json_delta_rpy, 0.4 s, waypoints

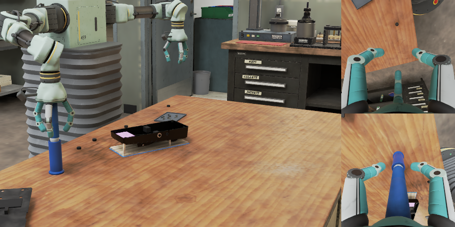R 448 -661 142, 0 -1 -100, -50 87 -1, 63, tips 0 -40 146, 34 20 147, -34 20 146. L 378 326 221, 0 0 -100, -98 -22 0, 70, tips 0 43 147, 37 -22 146, -37 -21 147. Base. Camera 1430 -1774 576, -44 86 -26, 89 46 0

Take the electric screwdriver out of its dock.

{"right": {"position": {"x": 0.4, "y": 0.2, "z": -1.1}, "rotation": {"roll": 0.1, "pitch": -0.1, "yaw": 0.0}, "thumb": {"thumb_x": 0.0, "thumb_y": -0.1, "thumb_z": 0.0}, "index": {"index_x": 0.0, "index_y": 0.1, "index_z": -0.1}, "middle": {"middle_x": -0.1, "middle_y": 0.1, "middle_z": -0.1}}, "left": {"position": {"x": -0.2, "y": 0.7, "z": -0.1}, "rotation": {"roll": -0.1, "pitch": 0.0, "yaw": 0.0}, "thumb": {"thumb_x": 0.0, "thumb_y": 0.2, "thumb_z": 0.2}, "index": {"index_x": -0.2, "index_y": 0.2, "index_z": 0.3}, "middle": {"middle_x": -0.3, "middle_y": -0.1, "middle_z": 0.0}}}
